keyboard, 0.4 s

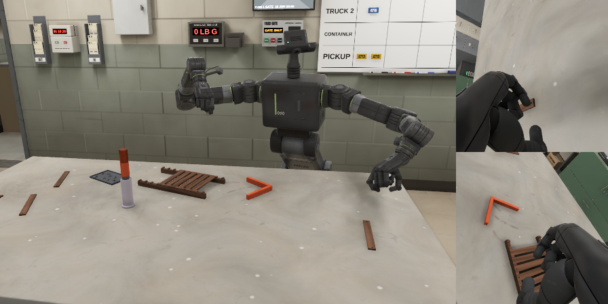R -88 364 1631, 0 100 0, 35 0 -94, 18, tips 17 24 106, 17 70 107, 7 44 74, -10 40 66, -21 40 59. L 518 541 1201, 1 97 -26, 100 1 6, 18, tips 17 -24 106, 17 -70 107, 6 -44 74, -10 -40 66, -21 -39 59. Base. Camera 618, 0 31 95, 100 1 0

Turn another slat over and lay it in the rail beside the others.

R> d2 s1 x1 L> d1 f1 s1 B 2 105 -10.9
